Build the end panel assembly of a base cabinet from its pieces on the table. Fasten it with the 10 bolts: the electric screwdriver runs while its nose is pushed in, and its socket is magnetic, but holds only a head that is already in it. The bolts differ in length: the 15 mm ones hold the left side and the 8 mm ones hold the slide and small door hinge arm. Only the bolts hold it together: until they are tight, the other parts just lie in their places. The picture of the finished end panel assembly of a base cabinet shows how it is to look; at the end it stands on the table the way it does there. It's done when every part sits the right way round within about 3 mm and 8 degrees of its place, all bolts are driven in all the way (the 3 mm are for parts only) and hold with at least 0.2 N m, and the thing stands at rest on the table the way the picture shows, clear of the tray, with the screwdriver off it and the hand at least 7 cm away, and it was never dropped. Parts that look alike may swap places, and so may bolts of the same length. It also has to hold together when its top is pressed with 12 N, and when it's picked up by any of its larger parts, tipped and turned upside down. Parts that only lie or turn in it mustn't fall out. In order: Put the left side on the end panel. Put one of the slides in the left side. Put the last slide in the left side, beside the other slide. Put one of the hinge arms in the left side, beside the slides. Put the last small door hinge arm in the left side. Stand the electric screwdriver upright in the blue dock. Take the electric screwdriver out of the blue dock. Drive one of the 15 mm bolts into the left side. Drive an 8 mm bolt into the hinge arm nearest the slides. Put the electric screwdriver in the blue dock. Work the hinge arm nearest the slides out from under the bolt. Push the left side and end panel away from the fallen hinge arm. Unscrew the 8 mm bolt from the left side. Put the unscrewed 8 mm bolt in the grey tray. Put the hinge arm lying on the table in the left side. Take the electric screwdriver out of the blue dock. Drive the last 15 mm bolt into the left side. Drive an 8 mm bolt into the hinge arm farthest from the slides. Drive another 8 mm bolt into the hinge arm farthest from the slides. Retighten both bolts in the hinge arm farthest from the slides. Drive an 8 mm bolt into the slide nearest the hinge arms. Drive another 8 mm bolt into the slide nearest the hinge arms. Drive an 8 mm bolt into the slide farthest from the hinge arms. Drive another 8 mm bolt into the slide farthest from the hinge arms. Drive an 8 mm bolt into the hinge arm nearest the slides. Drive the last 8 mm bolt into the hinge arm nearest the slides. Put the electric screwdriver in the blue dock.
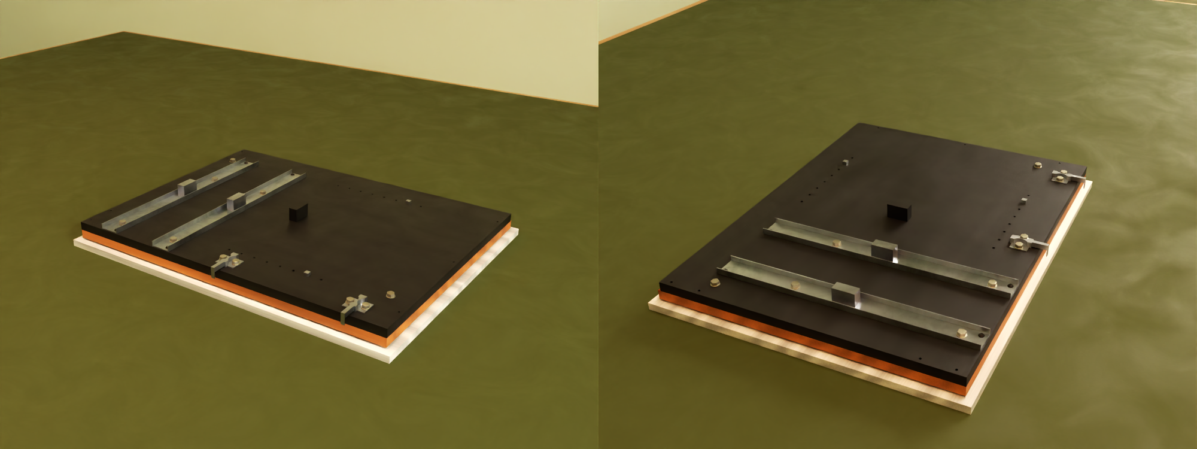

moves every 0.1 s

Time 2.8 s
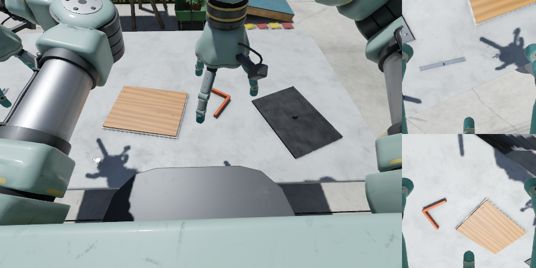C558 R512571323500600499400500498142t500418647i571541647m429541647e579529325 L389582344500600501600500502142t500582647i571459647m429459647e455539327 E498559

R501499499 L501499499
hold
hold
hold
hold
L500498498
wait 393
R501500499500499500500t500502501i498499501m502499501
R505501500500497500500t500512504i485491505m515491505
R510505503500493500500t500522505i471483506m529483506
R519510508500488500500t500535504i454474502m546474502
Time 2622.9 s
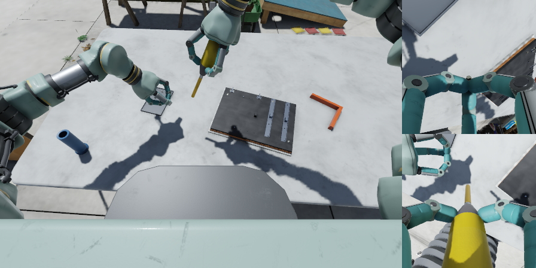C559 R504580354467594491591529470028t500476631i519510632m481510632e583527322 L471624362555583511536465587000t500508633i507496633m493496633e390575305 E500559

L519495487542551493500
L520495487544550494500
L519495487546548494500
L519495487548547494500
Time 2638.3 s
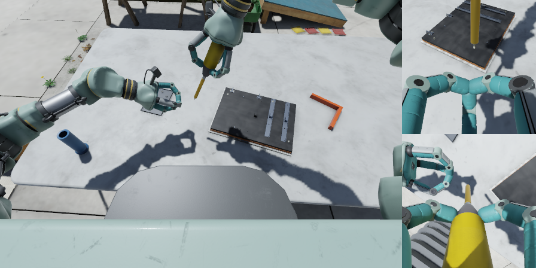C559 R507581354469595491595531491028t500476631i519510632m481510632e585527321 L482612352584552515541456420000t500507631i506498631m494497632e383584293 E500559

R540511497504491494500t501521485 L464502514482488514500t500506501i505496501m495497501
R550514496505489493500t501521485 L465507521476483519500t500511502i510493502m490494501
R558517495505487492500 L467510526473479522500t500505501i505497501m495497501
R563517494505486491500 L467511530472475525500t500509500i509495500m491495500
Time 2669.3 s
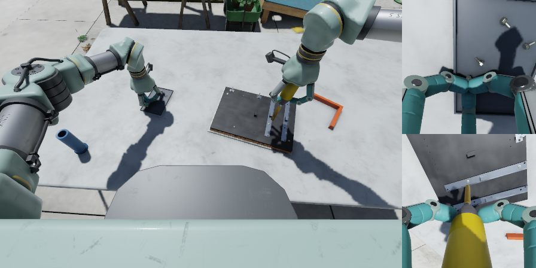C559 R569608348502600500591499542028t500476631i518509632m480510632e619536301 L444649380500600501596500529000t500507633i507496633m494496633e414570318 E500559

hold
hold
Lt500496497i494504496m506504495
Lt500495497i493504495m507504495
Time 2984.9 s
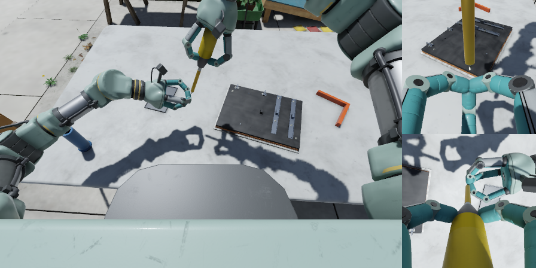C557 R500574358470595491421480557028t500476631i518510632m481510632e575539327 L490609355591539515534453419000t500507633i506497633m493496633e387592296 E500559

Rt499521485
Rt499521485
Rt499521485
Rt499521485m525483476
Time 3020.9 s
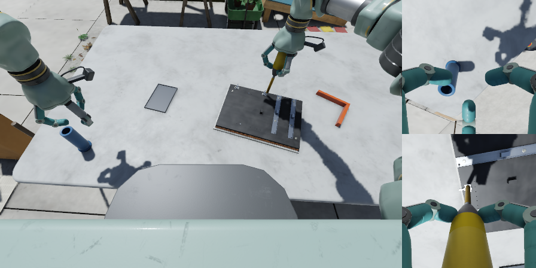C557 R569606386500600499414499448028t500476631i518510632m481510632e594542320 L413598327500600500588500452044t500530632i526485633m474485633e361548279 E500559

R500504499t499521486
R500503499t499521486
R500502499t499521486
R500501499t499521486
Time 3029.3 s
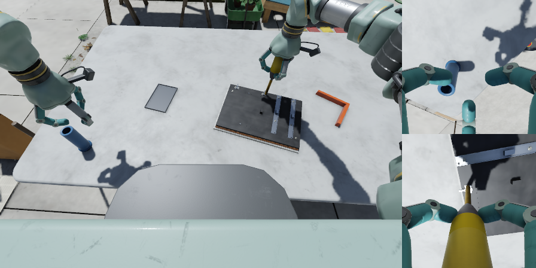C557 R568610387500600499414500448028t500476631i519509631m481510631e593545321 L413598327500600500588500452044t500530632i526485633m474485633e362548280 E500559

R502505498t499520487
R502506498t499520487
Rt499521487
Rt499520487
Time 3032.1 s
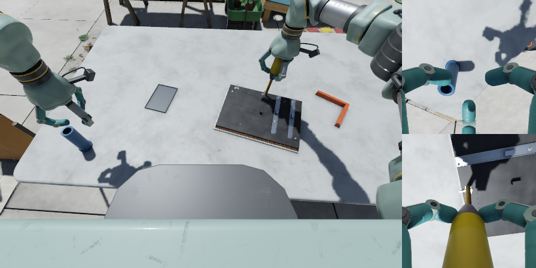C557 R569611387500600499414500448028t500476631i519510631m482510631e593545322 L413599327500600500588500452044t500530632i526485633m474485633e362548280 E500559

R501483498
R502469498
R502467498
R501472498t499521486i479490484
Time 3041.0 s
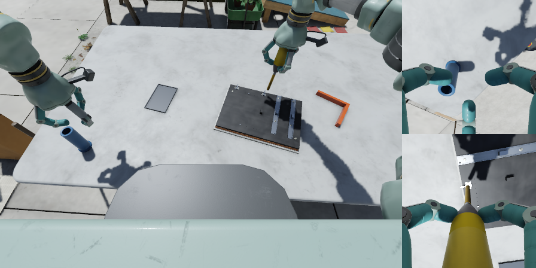C557 R569602386500600499414499448028t500476631i518510632m481510632e593539320 L413599327500600500588500452044t500530632i526485633m474485633e361548279 E500559

Rt499521486
Rt499521486
Rt499521486m526483476
Rt499521486
Rt499521486
Rt499521486
Rt499521486
Rt499521486
Rt499521486
Rt499521486
Rt499521486
Rt499521486
Rt499521486
Rt499521486
Rt499521486
Rt499521486
Rt499521486
Rt499521486i479487482
Rt499521486
Rt499521486
Rt499521486m527483475
Rt499521486
Rt499521486
Rt499521486m526483476
Rt499521486
Rt499521486
Rt499521486m527483475
Rt499521486
Rt499521486
Rt499521486m526483476
Rt499521486
Rt499521486
Rt499521486m527483475
Rt499521486
Rt499521486
Rt499521486m526483476
Rt499521486
Rt499521486
Rt499521486m527483475
Rt499521486
Rt499521486
Rt499521486m526483476
Rt499521486
Rt499521486
Rt499521486m527483475
Rt499521486
Rt499521486m527483476
Rt499521486
Rt499521486
Rt499521486
Rt499521486
Rt499521486
Rt499521486
Rt499521486
Rt499521486
Rt499521486
Rt499521486
Rt499521486
Rt499521486
Rt499521486
Rt499521486
Rt499521486
Rt499521486
Rt499521486
Rt499521486
Rt499521486
Rt499521486
Rt499521486
Rt499521486
Rt499521486
Rt499521486
Rt499521486
Rt499521486
Rt499521486
Rt499521486
Rt499521486
Rt499521486
Rt499521486
Rt499521486
Rt499521486
Rt499521486
Rt499521486
Rt499521486
Rt499521486
Rt499521486i478488482
Rt499521486
Rt499521486m526483476
Rt499521486
Rt499521486
Rt499521486
Rt499521486
Rt499521486
Rt499521486
Rt499521486
Rt499521486
Rt499521486
Rt499521486
Rt499521486
Rt499521486
Rt499521486
Rt499521486
Rt499521486
Rt499521486
Rt499521486
Rt499521486
Rt499521486
Rt499521486
Rt499521486
Rt499521486
Rt499521486
Rt499521486
Rt499521486
Rt499521486
Rt499521486
Rt499521486
Rt499521486i479487481
Rt499521486
Rt499521486
Rt499521486m527483476
Rt499521486
Rt499521486
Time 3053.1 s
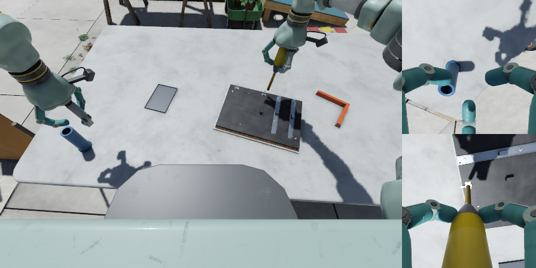C557 R569602386500600499414499448028t500476631i518510631m481510632e593539320 L413599327500600500588500452044t500530632i526485633m474485633e361548279 E500559

Rt499521486
Rt499521486
Rt499521486
Rt499521486
Rt499521486
Rt499521486
Rt499521486
Rt499521486
Rt499521486
Rt499521486
Rt499521486
Rt499521486i479487482
Rt499521486
Rt499521486
Rt499521486
Rt499521486
Rt499521486
Rt499521486
Rt499521486
Rt499521486
Rt499521486
Rt499521486
Rt499521486
Rt499521486
Rt499521486
Rt499521486
Rt499521486
Rt499521486
Rt499521486
Rt499521486
Rt499521486
Rt499521486
Rt499521486
Rt499521486
Rt499521486
Rt499521486
Rt499521486
Rt499521486
Rt499521486
Rt499521486
Rt499521486
Rt499521486
Rt499521486
Rt499521486
Rt499521486
Rt499521486
Rt499521486
Rt499521486
Rt499521486
Rt499521486
Rt499521486
Rt499521486
Rt499521486
Rt499521486
Rt499521486i478488482
Rt499521486
Rt499521486
Rt499521486
Rt499521486
Rt499521486
Rt499521486m526483477
Rt499521486
Rt499521486
Rt499521486m527483476
Rt499521486
Rt499521486
Rt499521486m526483477
Rt499521486
Rt499521486
Rt499521486m527483476
Rt499521486
Rt499521486
Rt499521486m526483477
Rt499521486i479487482
Rt499521486
Rt499521486m527483476
Rt499521486
Rt499521486
Rt499521486
Rt499521486
Rt499521486
Rt499521486
Rt499521486
Rt499521486
Rt499521486
Rt499521486
Rt499521486
Rt499521486
Rt499521486
Rt499521486
Rt499521486
Rt499521486
Rt499521486
Rt499521486
Rt499521486
Rt499521486
Rt499521486
Rt499521486
Rt499521486
Rt499521486
Rt499521486
Rt499521486
Rt499521486
Rt499521486
Rt499521486
Rt499521486
Rt499521486
Rt499521486
Rt499521486
Rt499521486
Rt499521486
Rt499521486
Rt499521486
Rt499521486
Rt499521486
Rt499521486
Rt499521486
Rt499521486
Rt499521486
Rt499521486
Rt499521486
Rt499521486
Rt499521486
Rt499521486
Rt499521486
Rt499521486
Rt499521486
Rt499521486
Rt499521486
Rt499521486
Rt499521486
Rt499521486
Rt499521486
Rt499521486
Rt499521486
Rt499521486
Rt499521486
Rt499521486
Rt499521486
Rt499521486
Rt499521486
Rt499521486
Rt499521486
Rt499521486
Rt499521486
Rt499521486
Rt499521486
Rt499521486
Rt499521486
Rt499521486
Rt499521486
Rt499521486
Rt499521486
Rt499521486
Rt499521486
Rt499521486
Rt499521486
Rt499521486
Rt499521486
Rt499521486
Rt499521486
Rt499521486
Rt499521486
Rt499521486i479488483
Rt499521486
Rt499521486
Rt499521486
Rt499521486
Rt499521486
Rt499521486
Rt499521486
Rt499521486
Rt499521486
Rt499521486
Rt499521486
Rt499521486
Rt499521486
Rt499521486
Rt499521486
Rt499521486
Rt499521486
Rt499521486
Rt499521486
Rt499521486
Rt499521486
Rt499521486
Rt499521486
Rt499521486
Rt499521486
Rt499521486
Rt499521486
Rt499521486
Rt499521486
Rt499521486
Rt499521486
Rt499521486
Rt499521486
Rt499521486
Rt499521486
Rt499521486
Rt499521486
Rt499521486
Rt499521486
Rt499521486
Rt499521486
Rt499521486
Rt499521486
Rt499521486
R498497499t499521486
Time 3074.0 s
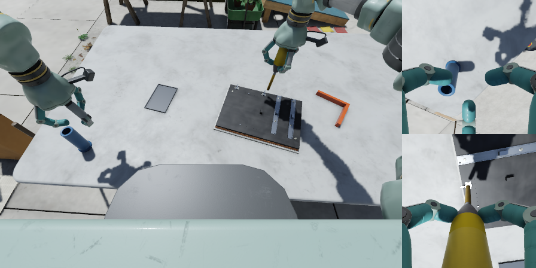C557 R569602386500600499414499448028t500476631i518510631m481510632e593539320 L413599327500600500588500452044t500530632i526485633m474485633e361548279 E500559

R495497500500500501500t499521486
R492497501t499521486
R491497501t499521486
R493497500t499521486
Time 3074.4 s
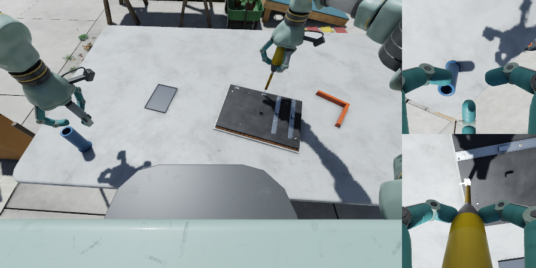C557 R567602387499600498414499448028t500476631i518510631m481510632e592539321 L413599327500600500588500452044t500530632i526485633m474485633e361548279 E500559

Rt499521486
R498497498501500500500t499521486
Rt499521486
Rt499521486
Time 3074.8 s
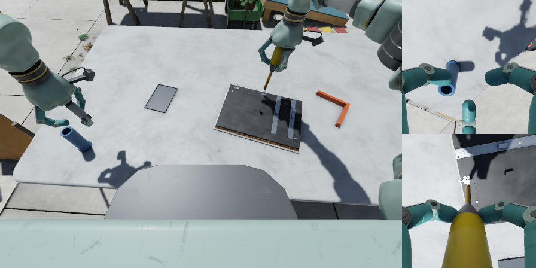C557 R565602387499600499414499448028t500476631i518510631m481510632e591539321 L413599327500600500588500452044t500530632i526485633m474485633e361548279 E500559

Rt499521486
Rt499521486
Rt499521486
Rt499521486
Rt499521486
Rt499521486
Rt499521486
Rt499521486
Rt499521486
Rt499521486
Rt499521486
Rt499521486
Rt499521486
Rt499521486
Rt499521486
Rt499521486
Rt499521486
Rt499521486
Rt499521486
Rt499521486
Rt499521486
Rt499521486
Rt499521486
Rt499521486
Rt499521486
Rt499521486
Rt499521486
Rt499521486
Rt499521486
Rt499521486
Rt499521486
Rt499521486
Rt499521486
Rt499521486
Rt499521486
Rt499521486
Rt499521486
Rt499521486
Rt499521486
Rt499521485
Rt499521485
Rt499521486
Rt499521486
Rt499521486
Rt499521485
Rt499521485
Rt499521485
Rt499521486
Rt499521486
Rt499521486
hold
Rt499521485
Rt499521485
Rt499521486
Rt499521486
Rt499521486
Rt499521485
Rt499521485
Rt499521486
Rt499521486
Rt499521486
Rt499521485
Rt499521485
Rt499521485
Rt499521486
Rt499521486
Rt499521486
Rt499521485
Rt499521485
Rt499521485
Rt499521486
Rt499521486
Rt499521486
Rt499521485
Rt499521485
Rt499521485
Rt499521486
Rt499521486
R501501498500489500500t499521485
R501505498500473500500t499521485
R501510498500458500500t499521485
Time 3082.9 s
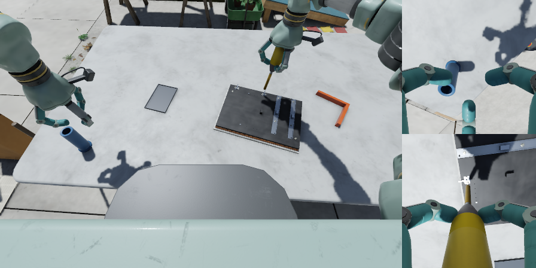C557 R566602387499600499419499441028t500477631i518510631m481510632e592539321 L413599327500600500588500452044t500530632i526485633m474485633e361548279 E500559

R501512497500450500500t499521485
R501513498500458500500t499521485
R501511498500473500500t499521486
R501509498t499521486
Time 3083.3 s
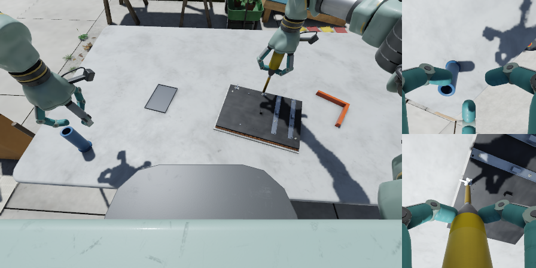C557 R566607387500600498452499412028t500477631i518510631m481510632e591540321 L413599327500600500588500452044t500530632i526485633m474485633e361548279 E500559

R501506498t499521486
R500503498501504501500t499521485
R500501499501513501500t499521485
R500500499501527500500t499521485
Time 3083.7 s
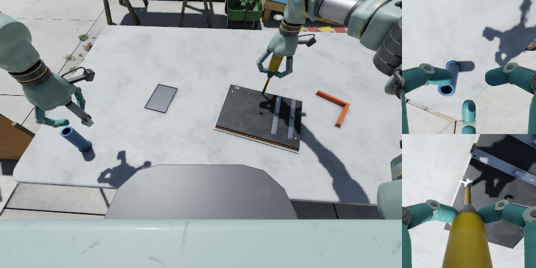C557 R566609387499600499452499412028t500477631i518510631m481510632e592542321 L413599327500600500588500452044t500530632i526485633m474485633e361548279 E500559

R500500500500541500500t499521486
R500500500500551500500t499521486
R500501500500557500500t499521486
R501501500500559500500t499521486
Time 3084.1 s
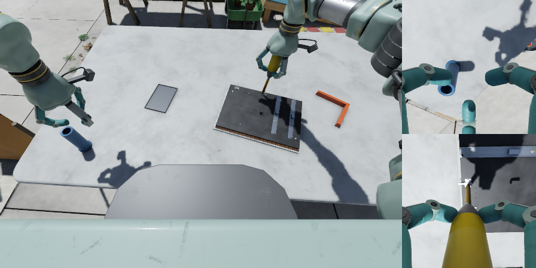C557 R566609387499600499423499436028t500477631i518510631m481510632e592543322 L413599327500600500588500452044t500530632i526485633m474485633e362548279 E500559

R501502500500559500500t499521486
R502504500500550500500t499521486
R502507500500537500500
R501508499500522500500
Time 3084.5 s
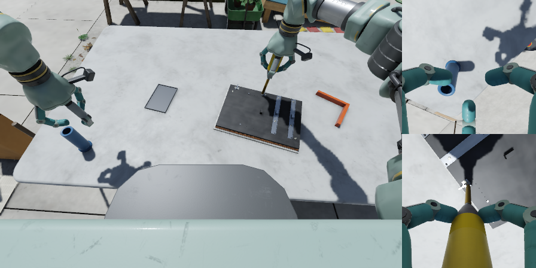C557 R566610388499600500400499494028t500477631i518510631m481510632e592545322 L413599327500600500588500452044t500530632i526485633m474485633e362548280 E500559

Rt499521486
Rt499521486
Rt499521486
Rt499521486m525481476
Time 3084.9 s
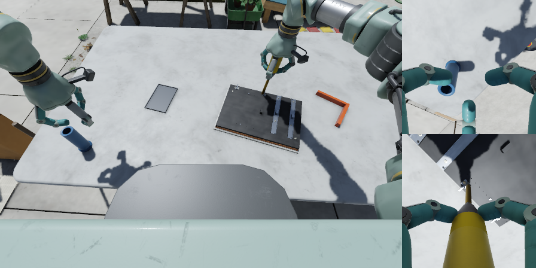C557 R566610388499600500400499503028t500477631i522507631m485513631e592546322 L413599327500600500588500452044t500530632i526485633m474485633e362548280 E500559

R501504498t499521486i474492483m522479476
hold
Ri473493483m519479479
Rm519479480
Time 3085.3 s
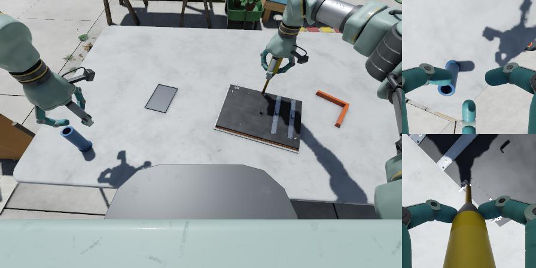C557 R566611388499600500400499503028t500477631i522507631m485513631e592546322 L413599327500600500588500452044t500530632i526485633m474485633e362549280 E500559

R501503498m519479479
R501490498i474492483m521479478
R502472497500500500500
R502464497m521479478
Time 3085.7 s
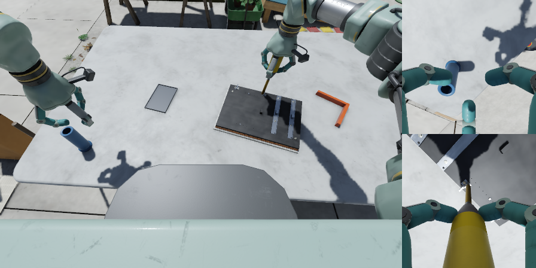C557 R566609388499600500400499503028t500477631i520509632m483511632e592545322 L413599327500600500588500452044t500530632i526485633m474485633e362549280 E500559

R501464498
R500475497m522481478
hold
Rm524482477
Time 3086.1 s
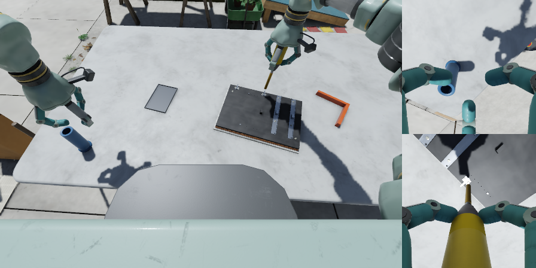C557 R566601387499600500400499504028t500477631i517511631m480510632e592540321 L413599327500600500588500452044t500530632i526485633m474485633e361548279 E500559

Rm525482476
hold
Rm525482477
hold
hold
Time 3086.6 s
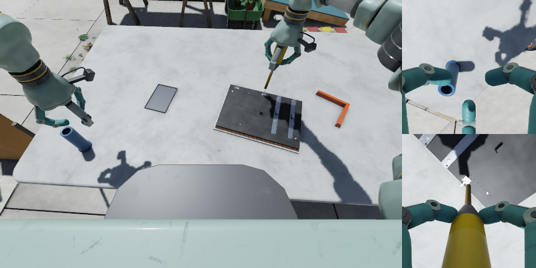C557 R566601387499600500400499503028t500477631i517511631m480510632e592539321 L413599327500600500588500452044t500530632i526485633m474485633e361548279 E500559

hold
Ri479488484m526483477
hold
Rt499521485
Rm526482476
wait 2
Rm526483476
hold
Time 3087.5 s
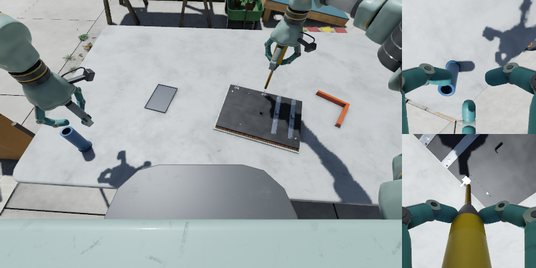C557 R566601387499600500400499503028t500477631i518511631m480510632e592539321 L413599327500600500588500452044t500530632i526485633m474485633e361548279 E500559

hold
hold
hold
hold
Ri479488484
Rm526483475
hold
hold
hold
Rm526483476
Rt499521486
hold
Rm526483475
Rt499521485i479488484
Rt499521485
Rt499521485
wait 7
Ri479487484
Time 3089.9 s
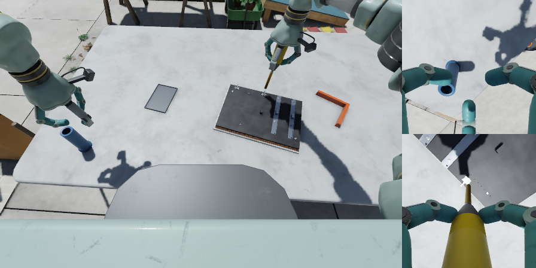C557 R566601387499600500400499503028t500477631i518510631m481510632e592539321 L413599327500600500588500452044t500530632i526485633m474485633e361548279 E500559

hold
Rt499521486m527483475
Rt499521486
hold
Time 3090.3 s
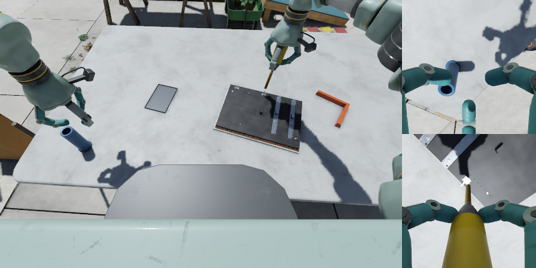C557 R566601387499600500400499503028t500477631i518510632m481510632e592539321 L413599327500600500588500452044t500530632i526485633m474485633e361548279 E500559

Rt499521485i479488484m527483474
Rt499521485
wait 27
Rm526482474
hold
Rt499521486
Rt499521486
Rt499521486
Rt499521486
Rt499521486
Rt499521486
Rt499521486
Rt499521486
Rt499521486
Rt499521486
Rt499521486
Rt499521486
Rt499521486
Rt499521486
Rt499521486i479488485
Rt499521486
Rt499521486
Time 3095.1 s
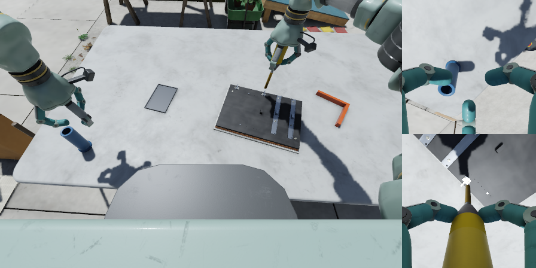C557 R566601387499600500400499503028t500477631i519510632m481510632e592539321 L413599327500600500588500452044t500530632i526485633m474485633e361548279 E500559

Ri479488484
Rt499521486
Rt499521486
Rt499521486
Rt499521486
Rt499521486
Rt499521486
Rt499521486
Rt499521486
Rt499521486
Rt499521486
Rt499521486
Rt499521486
Rt499521486
Rt499521486
Rt499521486
Rt499521486
Rt499521486
Rt499521486
Rt499521486
Rt499521486
Rt499521486
Rt499521486
Rt499521486
Rt499521486
Rt499521486
Rt499521486
Rt499521486
Rt499521486
Rt499521486
Rt499521486
Rt499521486
Rt499521486
Rt499521486
Rt499521486
Rt499521486
Rt499521486
Rt499521486
Rt499521486
Rt499521486
Rt499521486
Rt499521486
Rt499521486
Rt499521486
Rt499521486
Rt499521486
Rt499521486
Rt499521486
Rt499521486
Rt499521486
Rt499521486
Rt499521486
Rt499521486
Rt499521486
Rt499521486
Rt499521486
Rt499521486
Rt499521486
Rt499521486
Rt499521486
Rt499521486
Rt499521486
Rt499521486
Rt499521486
Rt499521486
Rt499521486
Rt499521486
Rt499521486
Rt499521486
Rt499521486
Rt499521486
Rt499521486
Rt499521486
Rt499521486
Rt499521486
Rt499521486
Rt499521486
Rt499521486
Rt499521486
Rt499521486
Rt499521486
Rt499521486
Rt499521486
Rt499521486
Rt499521486
Rt499521486
Rt499521486
Rt499521486
Rt499521486
Rt499521486
Rt499521486
Rt499521486
hold
hold
hold
hold
hold
hold
hold
hold
hold
hold
hold
hold
hold
hold
Rt499520487
Rt499520487
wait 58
Rt499521486i479488483
Rt499521486
Rt499521487
Rt499521487
Rt499521487
hold
Rt499521486
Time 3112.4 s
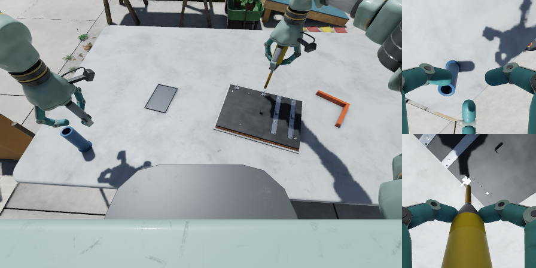C557 R566601387499600500400499503028t500476632i519510632m481510632e592539321 L413599327500600500588500452044t500530632i526485633m474485633e361548279 E500559

Rt499521486
Rt499521486
Rt499521486
Rt499521486
Rt499521486
Rt499521486
Rt499521486
Rt499521486
Rt499521486
Rt499521486
Rt499521486
Rt499521486
Rt499521486
Rt499521486
Rt499521486
Rt499521486
Rt499521486
Rt499521486
Rt499521486i479488484
Rt499521486
Rt499521486
Rt499521486
Rt499521486
Rt499521486
Rt499521486
Rt499521486
Rt499521486
Rt499521486
Rt499521486
Rt499521486
Rt499521486
Rt499521486
Rt499521486
Rt499521486
Rt499521486
Rt499521486
Rt499521486
Rt499521486
Rt499521486
Rt499521486
Rt499521486
Rt499521486
Rt499521486
Rt499521486
Rt499521486
Rt499521486
Rt499521486
Rt499521486
Rt499521486
Rt499521486
Rt499521486
Rt499521486
Rt499521486
Rt499521486
Rt499521486
Rt499521486
Rt499521486
Rt499521486
Rt499521486
Rt499521486
Rt499521486
Rt499521486
Rt499521486
Rt499521486
Rt499521486
Rt499521486
Rt499521486
Rt499521486
Rt499521486
Rt499521486
Rt499521486
Rt499521486
Rt499521486
Rt499521486
hold
hold
hold
hold
hold
hold
hold
Rt499521485
Rt499521485
hold
Rt499521486
Rt499521486
Rt499521486
Rt499521486
Rt499521486
Rt499521486
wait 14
Rm526482475
Rt499521485
Rt499521485
Rt499521485
hold
hold
Rt499521486
Rt499521486
Rt499521486
Rt499521485
Rt499521485
Rt499521485
hold
hold
Rt499521486
Rt499521486
hold
Rt499521485
Rt499521485
Rt499521485
hold
hold
hold
hold
Rt499521486
Rt499521486
Rt499521485
Rt499521485
Rt499521485
hold
hold
hold
hold
hold
hold
hold
hold
Ri478489484
hold
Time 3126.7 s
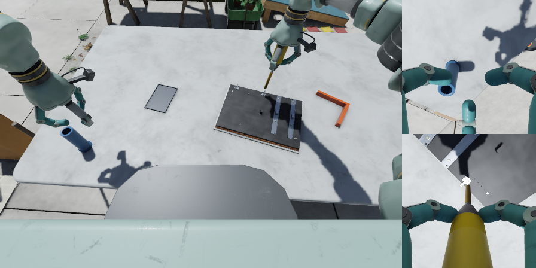C557 R566601387499600500400499503028t500477631i518510632m481510632e592539321 L413599327500600500588500452044t500530632i526485633m474485633e361548279 E500559

Rt499521486
Rt499521486i479488484
Rt499521486
hold
Rt499521485
Rt499521485
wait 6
Rm526483475
Rt499521486
Rt499521486
Rt499521486
